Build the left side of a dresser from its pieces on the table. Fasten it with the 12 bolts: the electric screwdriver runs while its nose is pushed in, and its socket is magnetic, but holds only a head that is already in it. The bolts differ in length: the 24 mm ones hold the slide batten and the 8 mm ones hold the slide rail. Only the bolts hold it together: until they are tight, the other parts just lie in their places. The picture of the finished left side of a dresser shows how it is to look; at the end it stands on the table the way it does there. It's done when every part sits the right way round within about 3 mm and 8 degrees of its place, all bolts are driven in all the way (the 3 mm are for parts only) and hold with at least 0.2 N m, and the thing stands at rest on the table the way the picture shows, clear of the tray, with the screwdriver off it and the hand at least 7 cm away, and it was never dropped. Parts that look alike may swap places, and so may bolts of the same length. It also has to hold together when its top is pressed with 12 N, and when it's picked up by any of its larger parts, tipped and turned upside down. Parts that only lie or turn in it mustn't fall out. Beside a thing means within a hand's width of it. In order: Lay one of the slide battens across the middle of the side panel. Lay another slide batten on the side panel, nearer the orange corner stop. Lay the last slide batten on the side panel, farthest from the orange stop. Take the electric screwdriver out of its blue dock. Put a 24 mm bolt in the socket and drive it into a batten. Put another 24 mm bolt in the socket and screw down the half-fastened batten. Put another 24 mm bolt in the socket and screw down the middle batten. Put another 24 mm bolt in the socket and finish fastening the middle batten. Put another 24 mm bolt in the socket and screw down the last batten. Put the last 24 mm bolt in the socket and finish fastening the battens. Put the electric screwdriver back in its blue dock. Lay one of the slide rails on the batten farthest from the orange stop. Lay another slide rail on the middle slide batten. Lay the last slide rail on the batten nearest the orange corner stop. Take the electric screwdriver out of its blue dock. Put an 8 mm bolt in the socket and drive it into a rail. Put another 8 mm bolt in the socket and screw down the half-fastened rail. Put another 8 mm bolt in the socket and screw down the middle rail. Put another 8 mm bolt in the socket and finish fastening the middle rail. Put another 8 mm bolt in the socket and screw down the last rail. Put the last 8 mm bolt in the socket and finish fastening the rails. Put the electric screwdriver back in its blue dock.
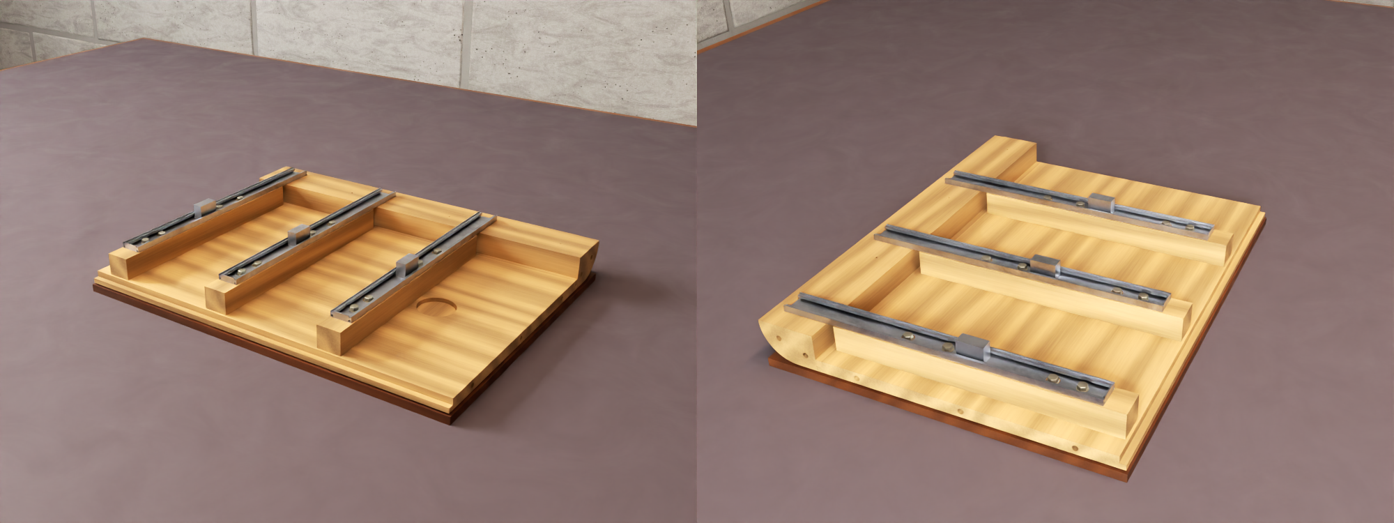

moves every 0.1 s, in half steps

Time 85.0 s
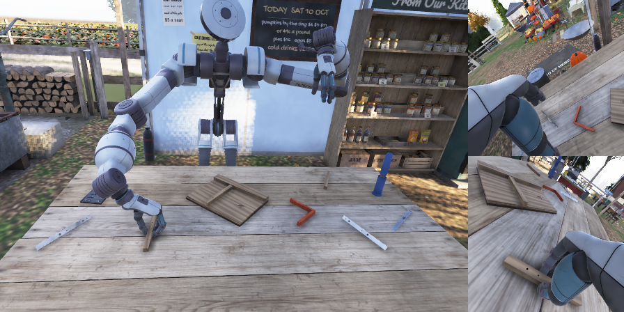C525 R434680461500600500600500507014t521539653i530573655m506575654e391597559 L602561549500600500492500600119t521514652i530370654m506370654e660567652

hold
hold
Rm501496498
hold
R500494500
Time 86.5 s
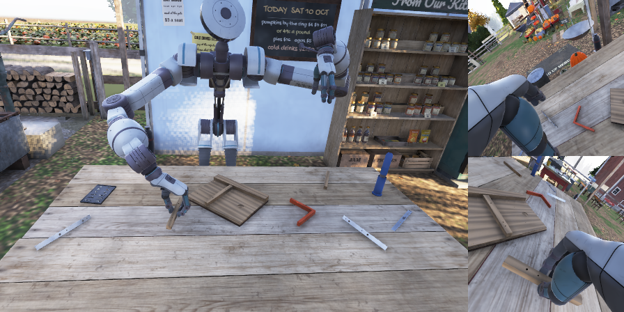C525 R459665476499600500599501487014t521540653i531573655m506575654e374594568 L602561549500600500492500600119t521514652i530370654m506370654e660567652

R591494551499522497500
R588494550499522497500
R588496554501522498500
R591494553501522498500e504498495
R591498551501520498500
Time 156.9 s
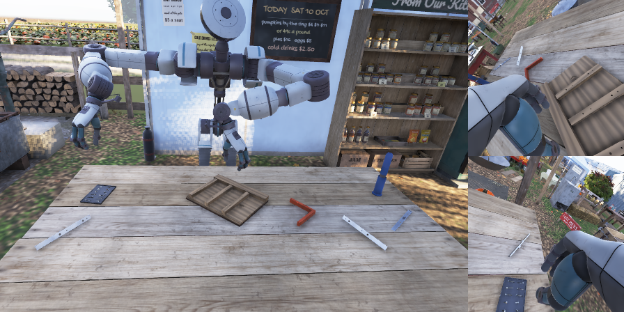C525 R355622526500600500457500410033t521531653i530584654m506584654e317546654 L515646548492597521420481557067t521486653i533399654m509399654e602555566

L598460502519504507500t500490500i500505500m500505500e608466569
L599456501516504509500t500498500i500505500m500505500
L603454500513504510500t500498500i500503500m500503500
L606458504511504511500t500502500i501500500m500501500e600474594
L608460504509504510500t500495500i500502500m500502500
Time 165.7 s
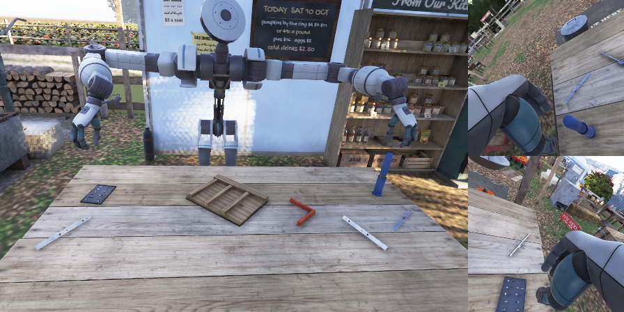C525 R355622526500600500457500410033t521531653i530584654m506584654e317547654 L706612555506599515457489590051t521478653i533406654m509406655e662554681

L469554475502500501500
L476558480502500501500
L486562486
L495562491
L501562498
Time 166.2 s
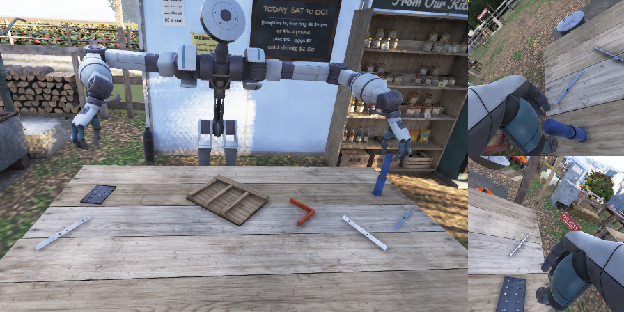C525 R355622526500600500457500410033t521531653i530584654m506584654e317547654 L702626550505599516457487590051t521478653i533406654m509406655e662555676

L499564502
L499564504
L499558504
L499544502
L499532502
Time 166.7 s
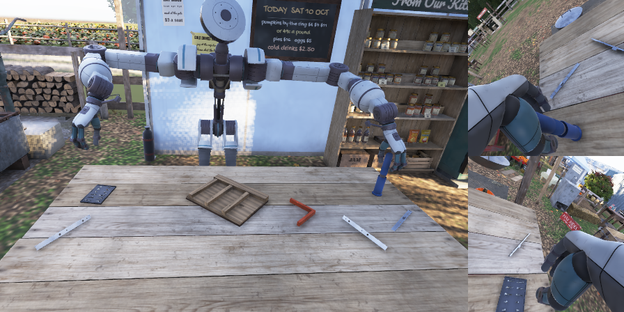C525 R355622526500600500457500410033t521531653i530584654m506584654e317547654 L701642551505599516457488590051t521478653i533406654m509406655e662556674

L499518502
hold
hold
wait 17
L501502498
L503512499
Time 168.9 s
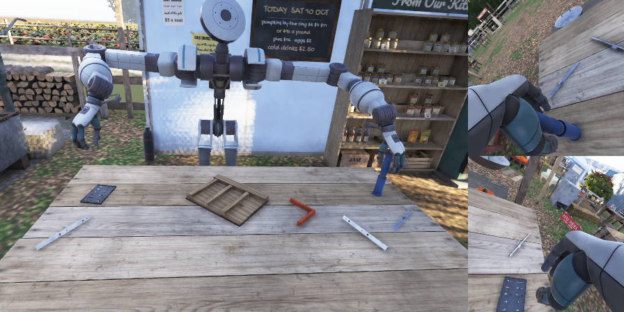C525 R355622526500600500457500410033t521531653i530584654m506584654e317547654 L701643551506599516457488590051t521478653i533406654m509406655e662556673

L505526498
L505534498
L501532496
L501528498
L500524500498500499500
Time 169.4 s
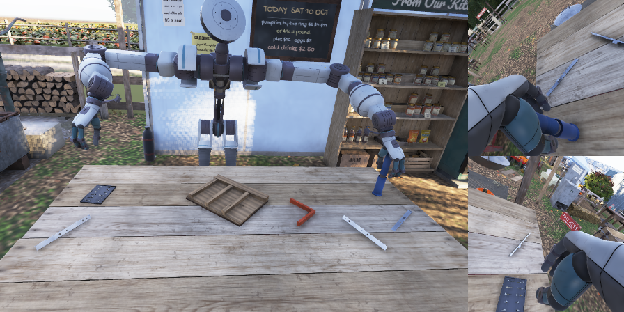C525 R355622526500600500457500410033t521531653i530584654m506584654e317547654 L702651550505599516457488590051t521478653i533406654m509406655e662557671

L499516502
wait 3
Lt500501500
hold
L500502500
L499504502
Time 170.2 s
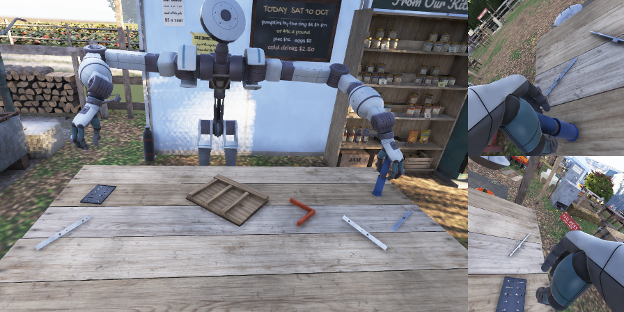C525 R355622526500600500457500410033t521531653i530584654m506584654e317547654 L702653551506599515457489590052t521479653i533406654m509406655e662557671

L499506502
L499504502
L499504502
L497506501
L498506499
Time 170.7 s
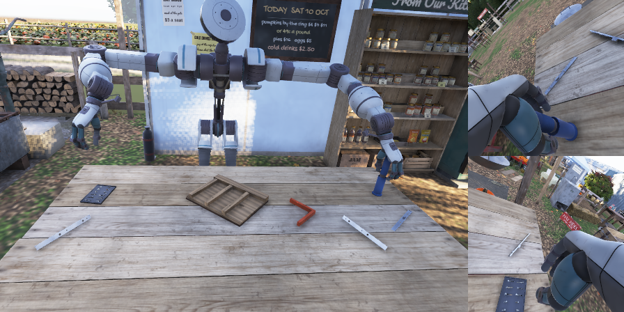C525 R355622526500600500457500410033t521531653i530584654m506584654e317547654 L702654551506599515457489590052t521479653i533406654m509406655e662557671

L500500500
hold
L502500501
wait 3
Lt500499500
Lt500497500i500502500m500503500
Lt500495500i500504500m500505500
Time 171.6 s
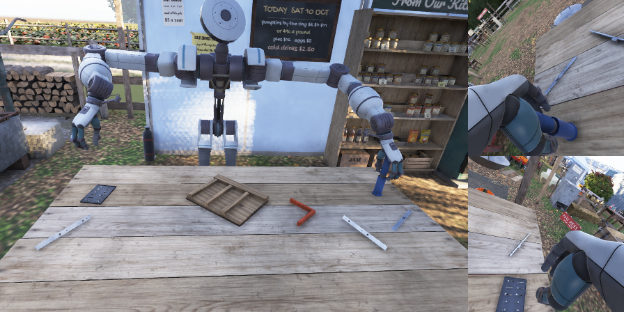C525 R355622526500600500457500410033t521531653i530584654m506584654e317547654 L702654551506599515457488590051t521478653i533406654m509406655e662557671

Lt500495500i500504500m500505500
Lt500501500i500504500m500505500
Li500504500m500505500
Li500504500m500505500
Li500504500m500505500
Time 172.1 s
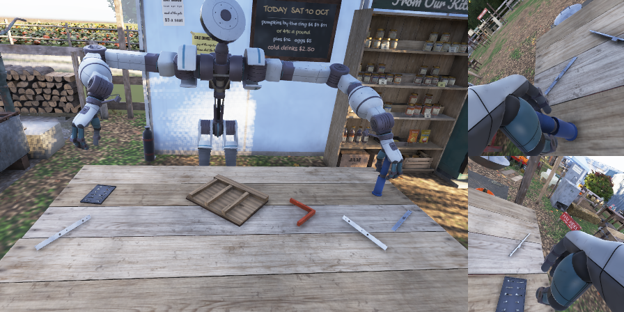C525 R355622526500600500457500410033t521531653i530584654m506584654e317547654 L702654551506599515457488590043t521477653i533413654m509414655e662557671

Li500504500m500505500
Li500504500m500505500
Li500504500m500505500
Li500504500m500505500
Li500504500m500505500
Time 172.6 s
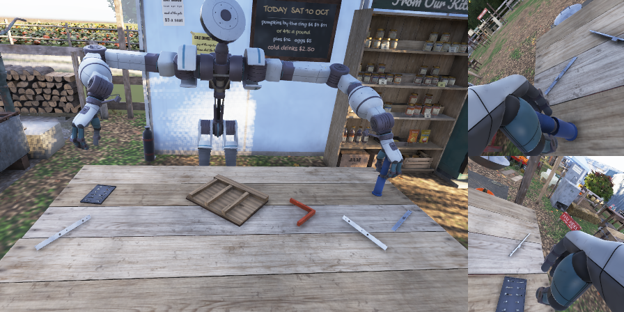C525 R355622526500600500457500410033t521531653i530584654m506584654e317547654 L702654551506599515457488590036t521477653i533419654m509422655e662557671

Li500504500m500505500
Li500504500m500505500
Li500504500m500500499
Li500504500
Lt500493500i500501500m500503499
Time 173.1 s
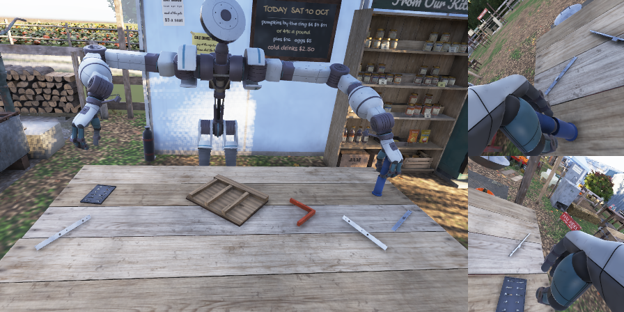C525 R355622526500600500457500410033t521531653i530584654m506584654e317547654 L702654551506599515457489590033t521477653i534423655m509425654e662557671

Lt501482497i499505498m499509497
Lt502473494i498510496m499514495
Lt502475493i498513495m499515493
Lt502475493i498515495m499516493
hold
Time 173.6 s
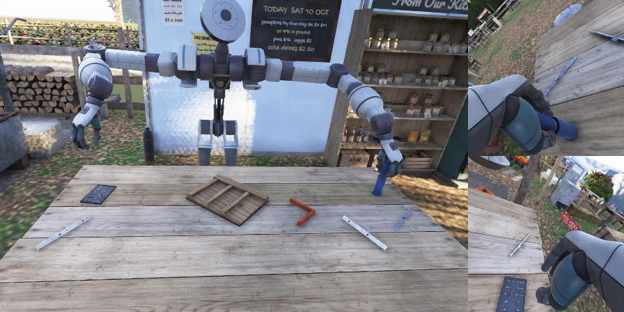C525 R355622526500600500457500410033t521531653i530584654m506584654e317547654 L702654551506599515457489590022t522469653i534425654m509428654e662557671

hold
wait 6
L498494499
L497484501
L497472501
L499462502m499515494
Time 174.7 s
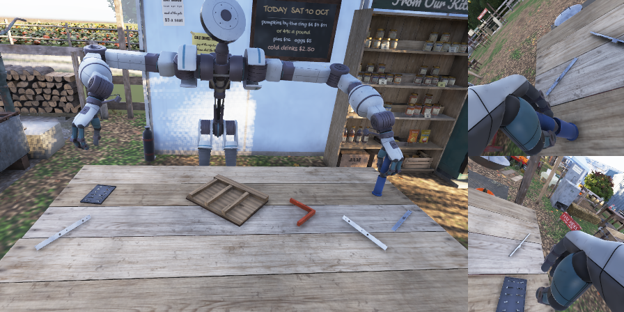C525 R355622526500600500457500410033t521531653i530584654m506584654e317547654 L702650551506599515457489590022t522469653i534425654m509428654e662557672

L500452500
L500444500t501475493
L500438500
L500436500
L499432502
